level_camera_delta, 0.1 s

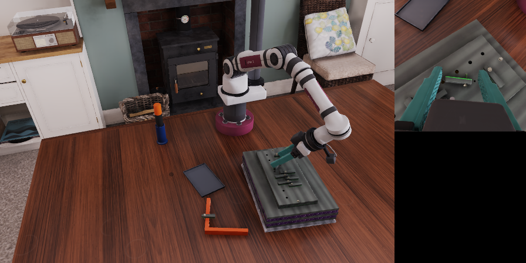R 237 722 816, -54 76 36, 56 0 83, 52. Camera 1604, -3 59 81, 100 5 0

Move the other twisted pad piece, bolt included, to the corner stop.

R500508500500500500500
